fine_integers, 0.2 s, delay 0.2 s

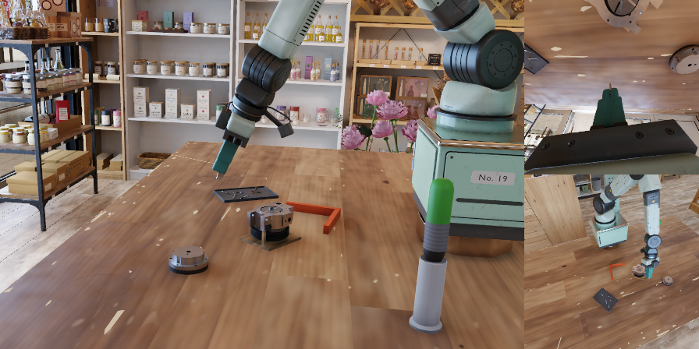R 514 66 149, 40 -11 -91, -9 98 -16, 1. Camera 312 1167 430, 10 -96 -26, -99 -11 3
51448,6642,14868,-1700,27229,-1917,79

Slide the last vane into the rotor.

46100,7014,13323,4892,28205,-2912,48
